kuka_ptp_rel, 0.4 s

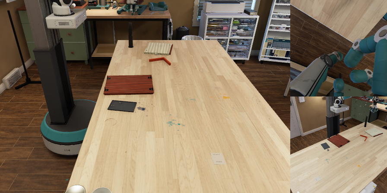R joints -52 60 51 0 70 -108, 507 563 1023, 0 -2 -100, -94 35 0, 20, tips 0 0 146, 26 -9 109, 16 22 108, -16 22 108, -26 -9 109. Torso joints 775. Base. Camera 674 -1745 1505, -2 86 -52, 100 2 0

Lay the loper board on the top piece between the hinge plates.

PTP_REL {A1 0.67, A2 0.18, A3 0.17, A4 0.00, A5 -0.35, A6 -0.67}
GRIP(20.5)
